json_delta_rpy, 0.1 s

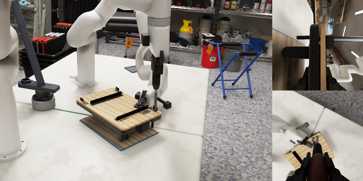R 511 -60 286, 3 9 -100, 43 -90 -6, 34. L 448 -19 82, -14 -99 -2, -1 -2 100, 24. Camera 670 -1010 610, -22 89 -40, 96 26 5

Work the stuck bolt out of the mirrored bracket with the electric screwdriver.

{"right": {"position": {"x": 0.8, "y": 0.4, "z": -0.3}, "rotation": {"roll": -0.3, "pitch": 0.1, "yaw": 2.8}, "grip": 0.01}, "left": {"position": {"x": 0.0, "y": 0.1, "z": 0.0}, "grip": 0.00}}
